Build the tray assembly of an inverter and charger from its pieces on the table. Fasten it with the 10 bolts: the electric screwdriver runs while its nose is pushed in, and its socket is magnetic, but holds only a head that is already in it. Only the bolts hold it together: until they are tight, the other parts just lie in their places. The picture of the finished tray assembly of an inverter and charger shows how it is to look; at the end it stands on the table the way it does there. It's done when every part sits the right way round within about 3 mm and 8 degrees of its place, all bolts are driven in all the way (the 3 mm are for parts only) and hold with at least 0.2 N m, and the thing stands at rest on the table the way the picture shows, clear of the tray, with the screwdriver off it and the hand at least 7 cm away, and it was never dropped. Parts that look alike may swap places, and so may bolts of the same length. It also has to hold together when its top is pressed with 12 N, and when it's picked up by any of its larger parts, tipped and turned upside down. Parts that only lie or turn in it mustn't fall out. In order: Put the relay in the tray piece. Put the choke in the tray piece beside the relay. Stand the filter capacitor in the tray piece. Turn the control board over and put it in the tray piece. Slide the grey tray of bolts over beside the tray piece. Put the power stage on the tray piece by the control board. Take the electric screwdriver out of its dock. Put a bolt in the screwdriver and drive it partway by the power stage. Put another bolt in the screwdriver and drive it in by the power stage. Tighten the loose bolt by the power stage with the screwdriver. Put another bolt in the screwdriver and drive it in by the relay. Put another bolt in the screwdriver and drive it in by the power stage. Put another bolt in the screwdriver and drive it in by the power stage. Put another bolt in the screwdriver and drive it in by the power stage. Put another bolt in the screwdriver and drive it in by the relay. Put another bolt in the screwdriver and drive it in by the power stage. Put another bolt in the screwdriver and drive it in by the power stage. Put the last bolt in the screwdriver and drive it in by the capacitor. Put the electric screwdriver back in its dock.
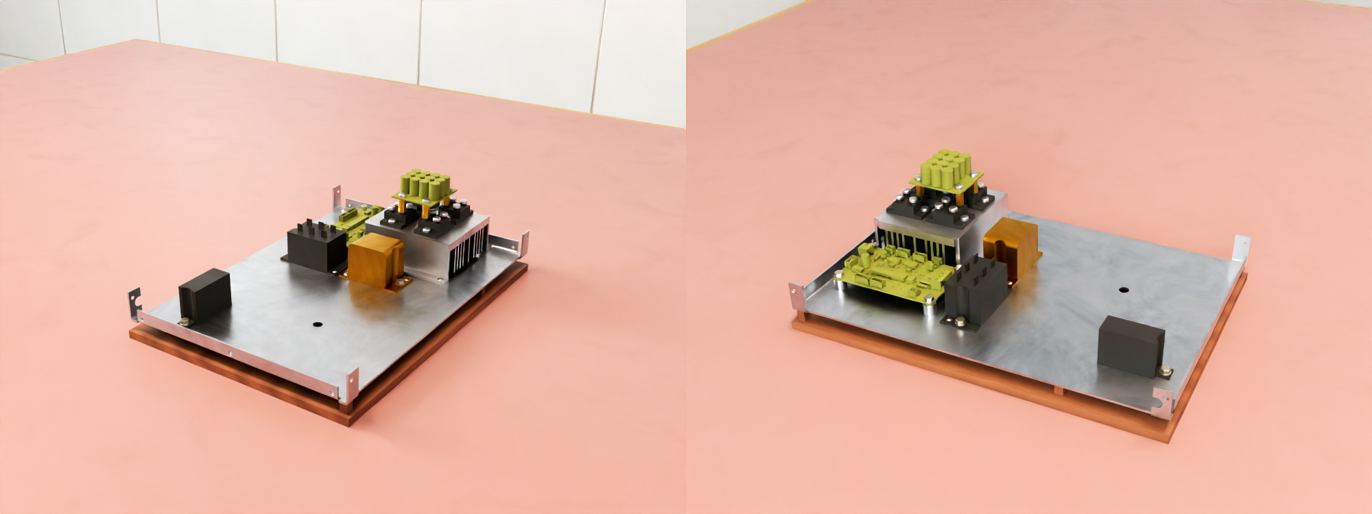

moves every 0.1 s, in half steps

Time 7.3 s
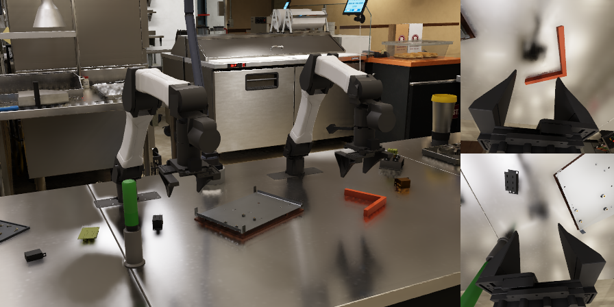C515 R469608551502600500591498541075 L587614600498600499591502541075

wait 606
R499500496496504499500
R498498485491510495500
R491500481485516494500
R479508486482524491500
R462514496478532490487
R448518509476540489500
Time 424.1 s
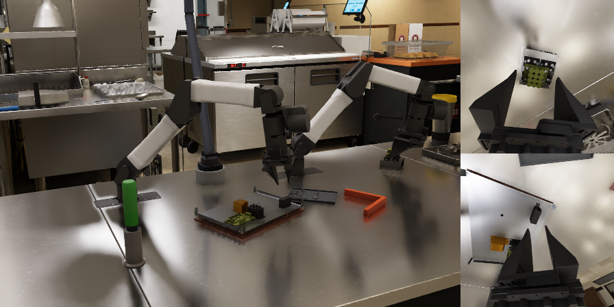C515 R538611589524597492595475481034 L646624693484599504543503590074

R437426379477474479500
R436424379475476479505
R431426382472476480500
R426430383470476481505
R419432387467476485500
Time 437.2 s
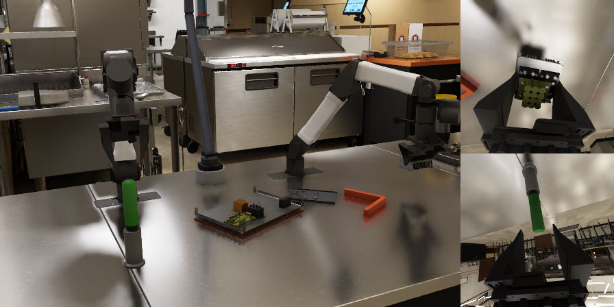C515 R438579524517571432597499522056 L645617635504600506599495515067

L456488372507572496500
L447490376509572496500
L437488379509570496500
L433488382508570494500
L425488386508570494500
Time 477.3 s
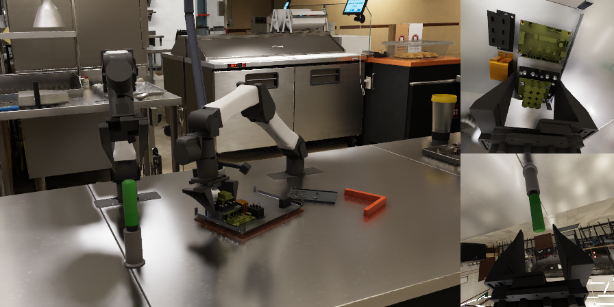C515 R438579524517571432597499522056 L494630572508599492430500428073

L498502501
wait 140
R501486496 L498502501502500501500
R504498486493498502500 L498508506504500499500
R506512477495498505500 L497510510505498497500
R507528467 L498482508501498498500
R507544460494498507500 L497442503493498502500
R507566460 L493420502489496503500
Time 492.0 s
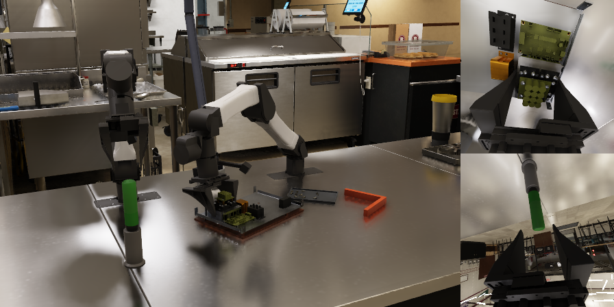C515 R439580522517569430597499523056 L494629572508599492430500429073

R505584466502498507500 L491410504486496505500
R503580472502498507500 L490398506484498506500
R503566474502500507500 L492390508481498507500
R502548478 L492384506479496509500
R501534480 L495380503476492512500
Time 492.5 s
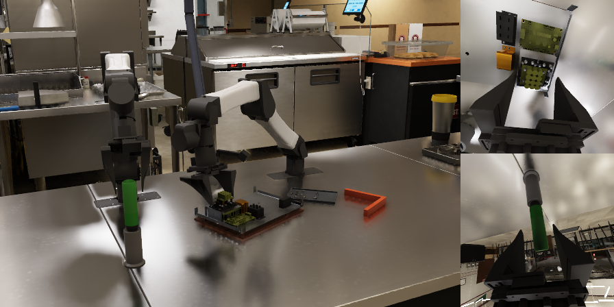C515 R439592520516572433597500523056 L492621573506599488430496429073

L509392496475482514500
L531412494479470515500
L557432495485452519500
R501520490501498504500 L581454501494436523490
R500520492 L611474503499416525500
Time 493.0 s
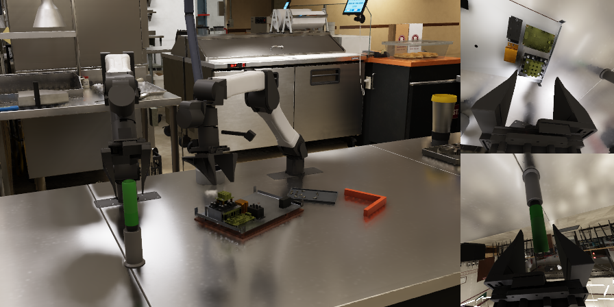C515 R439592519516571431597500523056 L496609573501598481442485420063

L631484507501402525489
L638488519501392527500
L636488533501388527490
L630490548501382527500
L624492556499378527489
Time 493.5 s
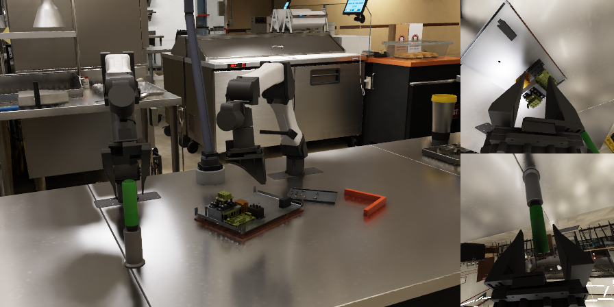C515 R439592519516571432597501523056 L524610576503599487497487401042

L615498564499372527500
L609502573499368527490
L600506583499362527500
L592506589499356527490
L584508595498352524500
